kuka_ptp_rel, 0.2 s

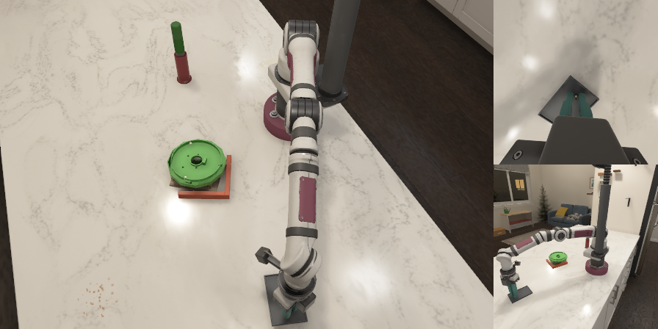R joints -63 77 32 -24 84 -70, 262 509 19, 0 -1 -100, 95 32 0, 11. Camera 464 763 943, -23 -56 -80, -92 39 -1

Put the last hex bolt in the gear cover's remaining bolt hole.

PTP_REL {A1 0.00, A2 0.28, A3 -0.08, A4 0.08, A5 -0.22, A6 0.10}
